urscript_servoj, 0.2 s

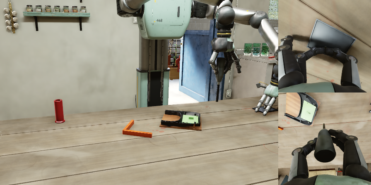R joints 104 -8 -114 65 -70 25 75, 570 83 1030, -1 2 -100, -1 100 2, 27, tips 0 -23 144, 23 18 146, 0 22 146, -23 78 145. L joints 75 54 -119 67 -56 13 42, 463 482 773, -16 -8 -98, -43 90 0, 0, tips 0 9 129, 23 -87 140, 0 -5 130, -23 -93 137. Torso joints 821. Base. Camera 1481 -562 1211, -93 27 -26, 28 96 0
servoj([1.8186, -0.1472, -1.9982, 1.1361, -1.2222, 0.4287, 1.3022]) # right
rq_move(201) # right
set_thumb([0.000, -0.023, 0.144]) # right
set_index([0.023, 0.018, 0.146]) # right
set_middle([0.000, 0.022, 0.146]) # right
set_ring([-0.023, 0.078, 0.145]) # right
servoj([1.3096, 0.9396, -2.0750, 1.1633, -0.9776, 0.2347, 0.7267]) # left
rq_move(255) # left
set_thumb([0.000, 0.009, 0.129]) # left
set_index([0.023, -0.087, 0.140]) # left
set_middle([0.000, -0.005, 0.130]) # left
set_ring([-0.023, -0.093, 0.137]) # left
set_torso([0.821])
set_base([0.000, 0.000, 0.0000])

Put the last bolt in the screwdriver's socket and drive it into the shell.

servoj([1.8204, -0.1460, -1.9969, 1.1376, -1.2235, 0.4300, 1.3022]) # right
rq_move(232) # right
set_thumb([0.000, 0.005, 0.131]) # right
set_index([0.023, -0.004, 0.137]) # right
set_middle([0.000, -0.002, 0.136]) # right
servoj([1.3373, 0.9599, -2.0696, 1.1957, -1.0057, 0.2239, 0.7289]) # left
set_thumb([0.000, 0.004, 0.125]) # left
set_index([0.023, -0.080, 0.144]) # left
set_middle([0.000, 0.005, 0.124]) # left
set_ring([-0.023, -0.089, 0.140]) # left
set_base([0.000, 0.000, -0.0003])
